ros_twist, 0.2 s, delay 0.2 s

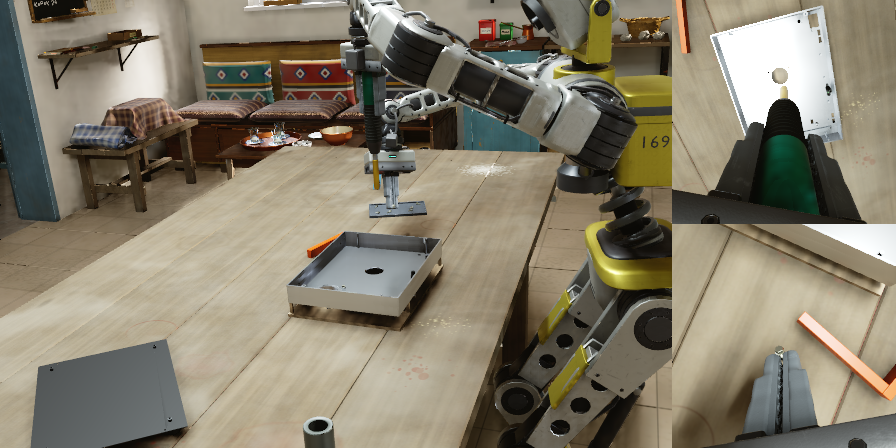R 418 -250 93, -5 42 -91, 92 38 12, 2. L 420 -21 365, 0 0 -100, -76 65 0, 31. Base. Camera 238 1359 647, 18 -92 -34, -98 -16 -7

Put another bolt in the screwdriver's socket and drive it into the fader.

right_twist: {linear: {x: 0.007, y: 0.177, z: 0.061}, angular: {x: 0.59, y: 0.37, z: -0.15}}
right_gripper: {position: 0.000}
left_twist: {linear: {x: 0.000, y: 0.000, z: 0.000}, angular: {x: 0.00, y: 0.00, z: 0.00}}
left_gripper: {position: 0.000}
cmd_vel: {linear: {x: 0.000, y: 0.000}, angular: {z: 0.00}}
